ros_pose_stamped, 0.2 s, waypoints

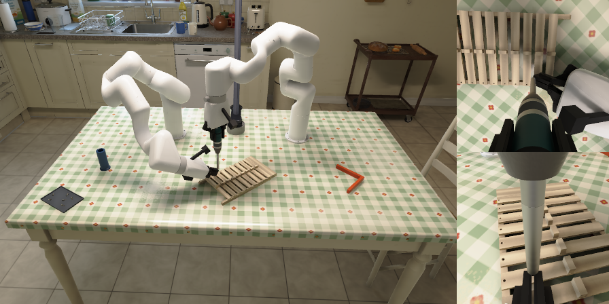R 455 -93 64, -41 76 -50, 88 47 0, 2. L 444 -69 246, 0 1 -100, 67 -74 -1, 34. Camera 1507 12 891, -82 -3 -57, -4 100 1
right_pose: {position: {x: 0.4552, y: -0.0928, z: 0.0638}, orientation: {x: -0.447, y: -0.742, z: -0.257, w: 0.428}}
right_gripper: {position: 0.0018}
left_pose: {position: {x: 0.4441, y: -0.0689, z: 0.2462}, orientation: {x: -0.932, y: -0.362, z: 0.000, w: 0.004}}
left_gripper: {position: 0.0343}

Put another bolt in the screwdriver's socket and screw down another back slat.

right_pose: {position: {x: 0.4552, y: -0.0928, z: 0.0638}, orientation: {x: -0.447, y: -0.742, z: -0.257, w: 0.429}}
right_gripper: {position: 0.0158}
left_pose: {position: {x: 0.4443, y: -0.0690, z: 0.2464}, orientation: {x: -0.932, y: -0.362, z: 0.000, w: 0.004}}
left_gripper: {position: 0.0003}
